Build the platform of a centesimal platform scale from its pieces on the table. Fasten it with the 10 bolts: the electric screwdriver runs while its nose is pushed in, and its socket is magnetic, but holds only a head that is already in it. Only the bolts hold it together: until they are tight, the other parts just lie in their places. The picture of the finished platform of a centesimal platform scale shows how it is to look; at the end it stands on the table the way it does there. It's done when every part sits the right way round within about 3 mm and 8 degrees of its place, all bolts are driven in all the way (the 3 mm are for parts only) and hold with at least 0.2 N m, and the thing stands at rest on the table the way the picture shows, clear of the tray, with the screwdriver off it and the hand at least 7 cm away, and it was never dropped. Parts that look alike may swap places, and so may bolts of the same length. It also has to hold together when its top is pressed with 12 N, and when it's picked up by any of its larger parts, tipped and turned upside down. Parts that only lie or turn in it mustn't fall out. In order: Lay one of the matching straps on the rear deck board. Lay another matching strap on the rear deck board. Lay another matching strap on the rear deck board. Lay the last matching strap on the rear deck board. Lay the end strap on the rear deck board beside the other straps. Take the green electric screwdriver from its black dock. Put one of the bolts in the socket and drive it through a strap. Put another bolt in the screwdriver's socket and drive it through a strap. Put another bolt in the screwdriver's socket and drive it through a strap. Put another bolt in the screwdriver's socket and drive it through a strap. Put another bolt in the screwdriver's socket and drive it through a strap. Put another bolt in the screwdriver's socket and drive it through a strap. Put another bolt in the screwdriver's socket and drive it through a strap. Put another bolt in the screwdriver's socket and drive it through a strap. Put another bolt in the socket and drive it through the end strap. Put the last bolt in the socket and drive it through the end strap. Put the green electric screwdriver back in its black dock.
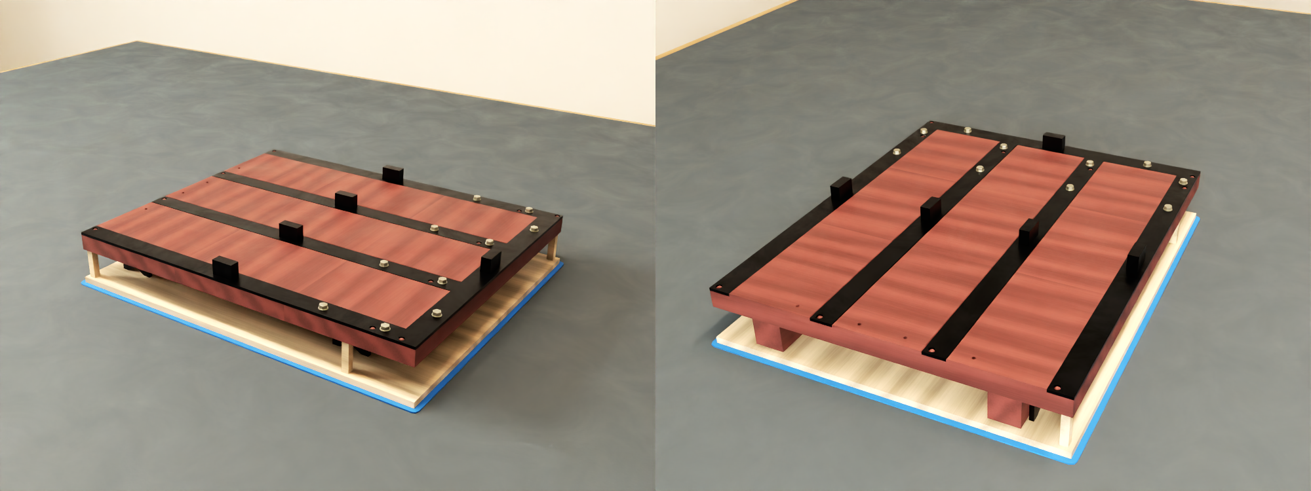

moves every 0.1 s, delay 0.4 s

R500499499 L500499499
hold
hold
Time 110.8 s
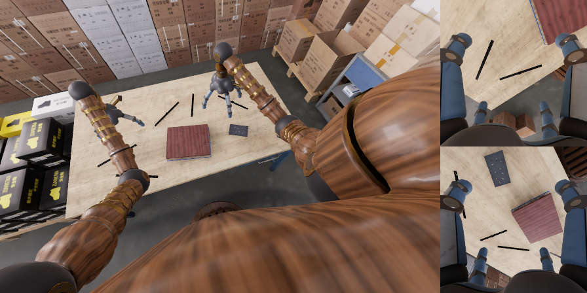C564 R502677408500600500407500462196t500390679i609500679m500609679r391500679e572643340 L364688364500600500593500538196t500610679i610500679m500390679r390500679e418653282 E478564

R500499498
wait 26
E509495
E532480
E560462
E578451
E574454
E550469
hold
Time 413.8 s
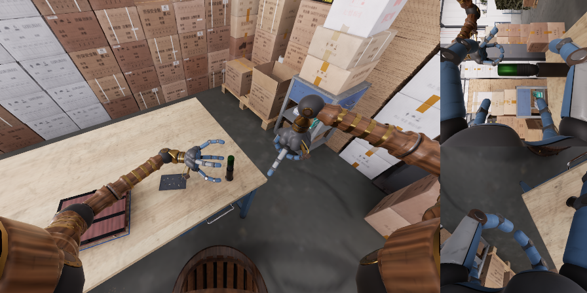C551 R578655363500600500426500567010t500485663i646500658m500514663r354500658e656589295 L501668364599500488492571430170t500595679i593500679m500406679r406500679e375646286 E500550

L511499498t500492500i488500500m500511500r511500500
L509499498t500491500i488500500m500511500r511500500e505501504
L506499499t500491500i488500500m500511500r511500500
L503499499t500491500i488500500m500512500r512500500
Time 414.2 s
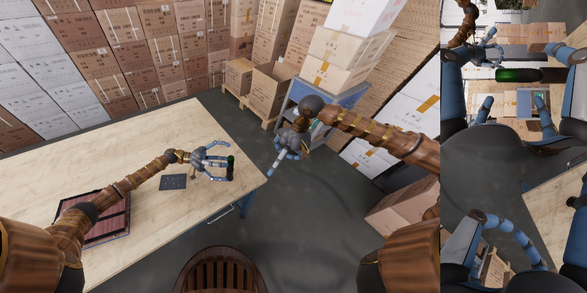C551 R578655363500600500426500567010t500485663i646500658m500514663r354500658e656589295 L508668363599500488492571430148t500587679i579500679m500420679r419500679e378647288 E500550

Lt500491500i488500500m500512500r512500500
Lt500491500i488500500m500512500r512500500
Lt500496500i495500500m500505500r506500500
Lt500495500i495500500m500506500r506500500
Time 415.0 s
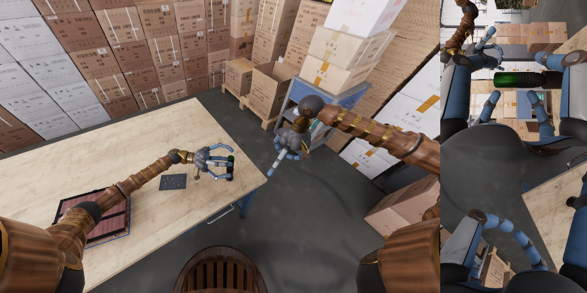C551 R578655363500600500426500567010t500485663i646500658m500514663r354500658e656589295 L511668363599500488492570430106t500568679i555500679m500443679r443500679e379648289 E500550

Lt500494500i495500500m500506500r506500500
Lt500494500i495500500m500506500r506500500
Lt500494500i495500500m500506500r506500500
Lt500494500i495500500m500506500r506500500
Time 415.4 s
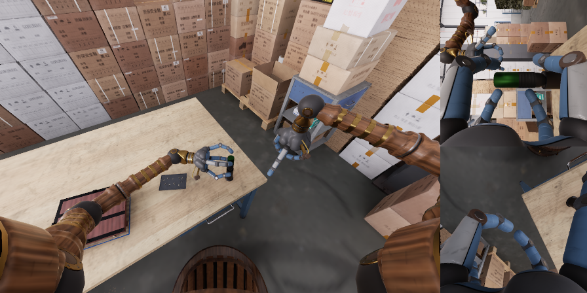C551 R578655363500600500426500567010t500485663i646500658m500514663r354500658e656589295 L511668363599500488492570430092t500562679i549500679m500451679r450500679e379648289 E500550

Lt500494500i495500500m500506500r506500500
Lt500494500i495500500m500506500r506500500
Lt500494500i495500500m500506500r506500500
Lt500494500i495500500m500506500r506500500
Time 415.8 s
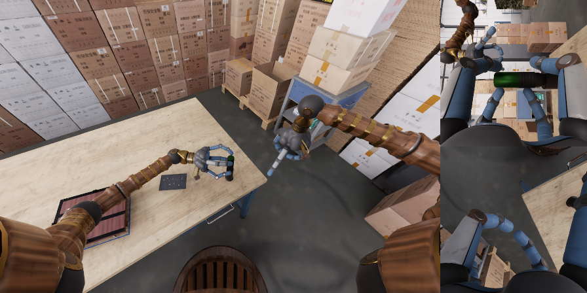C551 R578655363500600500426500567010t500485663i646500658m500514663r354500658e656589295 L511668363599500488492570430079t500555679i543500679m500457679r456500679e379648289 E500550

Lt500494500i495500500m500506500r506500500
Lt500494500i499500500m500507500r502500500
Lt500494499m500501499r501500499
Lt500494500
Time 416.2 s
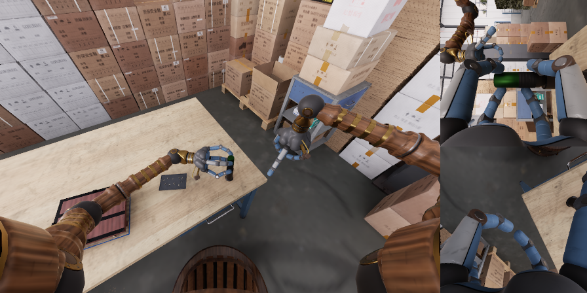C551 R578655363500600500426500567010t500485663i646500658m500514663r354500658e656589295 L511668363599500488492570430064t500547679i538500679m500464679r463500679e379648289 E500550

Lt500494500
Lt500495500
Lt500497499i494500498m501506498r506500498
Lt500488494i479500491m501521491r521501491
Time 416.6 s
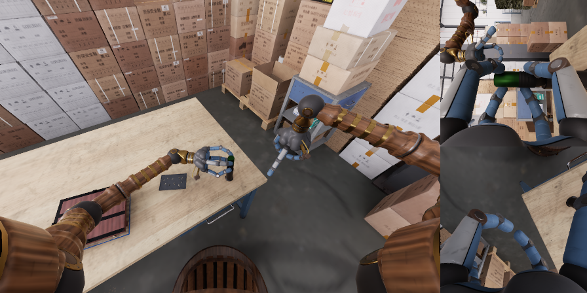C551 R578655363500600500426500567010t500485663i646500658m500514663r354500658e656589295 L511668363599500488492571430054t500540679i537501680m499466680r465500680e379648289 E500550

Lt500478489i467500483m501533482r533501482
Lt500475486i463499479m501537478r537501478
Lt500476487i465498480m501535479r535501479
Lm502533480r533503480
Li467497481
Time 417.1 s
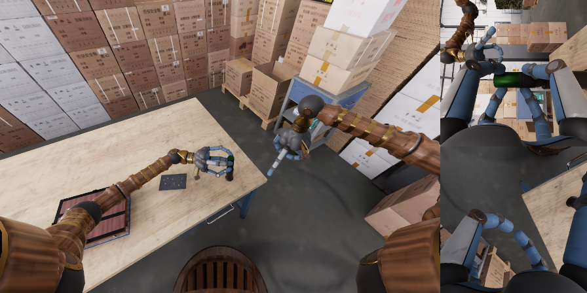C551 R578655363500600500426500567010t500485663i646500658m500514663r354500658e656589295 L511668363599500488492570430049t500535679i535501679m499467679r467499679e379648289 E500550

L498500500501499500500
Li467496481r533504481
hold
L498500500500500500500
Lm504534481
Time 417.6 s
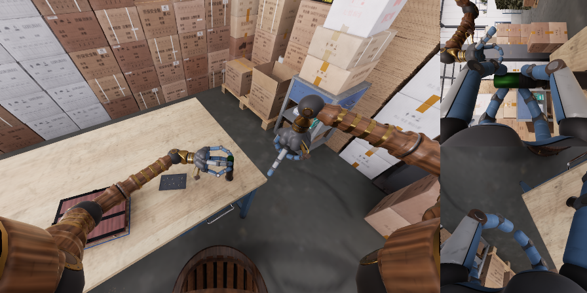C551 R577655363500600500426500567010t500485663i646500658m500514663r354500658e656589295 L511668363599500488492571430045t500534678i533502677m498470677r469498677e380648289 E500550

Lr533505481
Li467495482
Lm504534480
Lr533506480
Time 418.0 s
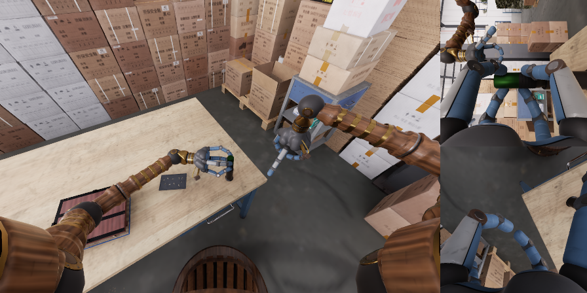C551 R577655363500600500426500567010t500485663i646500658m500514663r354500658e656589295 L511668363599499489493571429045t500534678i532502677m498470677r469498678e380648289 E500550

hold
hold
hold
Li467494482
Lm505534480
Lr533507481
hold
hold
hold
Li467493482
Lm506534480r533508480
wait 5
Li467492482r533509481
hold
Lm507534480
Lr533509480
hold
Lr533510480
hold
Li467491481
hold
Lm508534480
hold
Lr533511480
hold
hold
hold
hold
Li468490482m509534480
hold
Lr533512480
hold
hold
hold
L499496499
L499487499m510534480e495493505
L498476499t499476487
L499466498t499476487i468489482e489486508
L500460498t499476487
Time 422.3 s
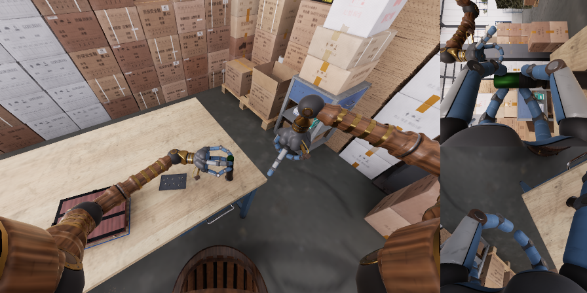C551 R577655363500600500426500567010t500485663i646500658m500514663r354500658e656589295 L511668363599499489493571430045t500534678i533501678m498470678r469499678e380648288 E500550

L499457499t499476487r533512480
L499457499e489483510
L499456498t499476487
L498455499t499476487r533513480e490481511
